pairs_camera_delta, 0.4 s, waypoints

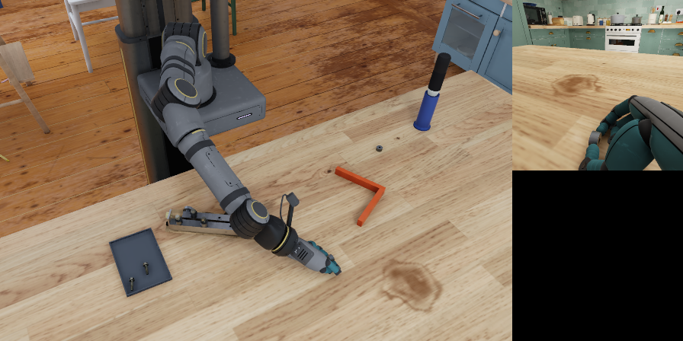R 162 194 1018, 57 24 78, 56 58 -59, 6, tips 14 26 89, 15 53 91, 5 37 56. Base. Camera 846, 1 -72 -70

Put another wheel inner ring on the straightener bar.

position x=+0 y=+0 z=+0 grip=-4 thumb thumb_x=+0 thumb_y=+3 thumb_z=+0 index index_x=+0 index_y=-3 index_z=+0 middle middle_x=+0 middle_y=+0 middle_z=-1
